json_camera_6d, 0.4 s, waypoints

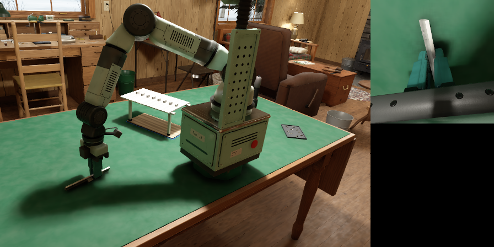R -315 171 1017, -8 90 43, 76 33 -56, 13. Camera 1392, 8 -90 -42
{"arm": {"position": [-0.315, 0.171, 1.017], "rotation": [0.648, -0.280, 0.708, 0.757, 0.331, -0.563], "gripper": 0.013}}

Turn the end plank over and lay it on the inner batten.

{"arm": {"position": [-0.315, 0.171, 1.016], "rotation": [0.647, -0.280, 0.709, 0.758, 0.331, -0.562], "gripper": 0.006}}
